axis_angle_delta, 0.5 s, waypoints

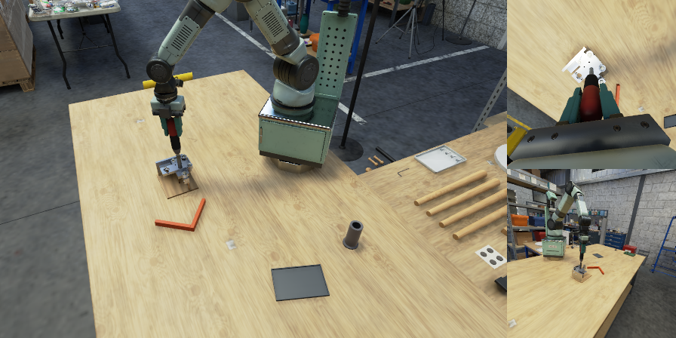R 273 -367 226, 0 0 -100, -26 97 0, 32. Camera 1030 166 841, -71 -24 -66, -32 95 1

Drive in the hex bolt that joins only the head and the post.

position: 0.0 0.0 -0.5; rotation: -0.45 -0.83 -0.33 0.2; gripper: 0.0
